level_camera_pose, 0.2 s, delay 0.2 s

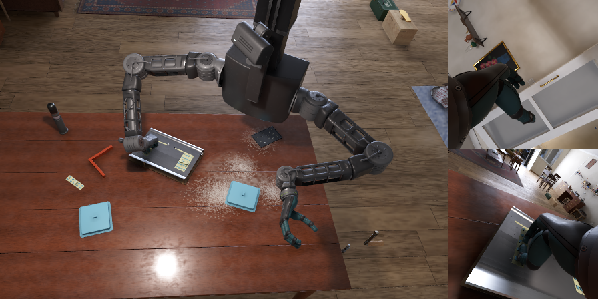R -267 1386 1007, 1 100 6, 46 -6 88, 0, tips 18 37 106, 19 55 107, 6 45 63, -10 43 56. L 358 1044 429, 65 0 -76, 76 0 65, 75, tips 15 -2 125, 21 -92 126, 4 -92 125, -12 -92 122. Base. Camera 1419, 6 80 59, 100 -8 0
R433846502501600506546494588000t500500500i500500500m500500500r500500500 L589761357565500424576500565075t500500500i500500500m500500500r500500500 B500500500

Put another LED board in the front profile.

R433847502501600506547494588006t500494501i500504500m500500501 L590761357565500424576500565075
